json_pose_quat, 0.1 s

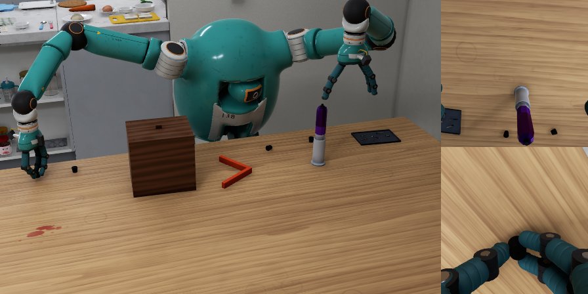R 276 -712 788, 0 -1 -100, -82 57 0, 6, tips 0 -12 146, 12 12 146, -12 10 147. L 541 205 1049, 0 1 -100, 0 -100 -1, 126, tips 0 75 145, 12 -74 147, -12 -74 147. Base. Camera 1937 -558 1650, -86 23 -45, 26 96 -1
{"right": {"position": [0.276, -0.712, 0.788], "rotation": [0.000, 0.462, -0.887, 0.003], "gripper": 0.006, "thumb": [0.000, -0.012, 0.146], "index": [0.012, 0.012, 0.146], "middle": [-0.012, 0.010, 0.147]}, "left": {"position": [0.541, 0.205, 1.049], "rotation": [0.003, -1.000, -0.001, -0.002], "gripper": 0.126, "thumb": [0.000, 0.075, 0.145], "index": [0.012, -0.074, 0.147], "middle": [-0.012, -0.074, 0.147]}, "base": [0.000, 0.000, 0.000]}

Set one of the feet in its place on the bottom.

{"right": {"position": [0.282, -0.703, 0.813], "rotation": [0.000, 0.462, -0.887, 0.002], "gripper": 0.000, "thumb": [0.000, -0.006, 0.143], "index": [0.012, 0.008, 0.145], "middle": [-0.012, 0.006, 0.145]}}
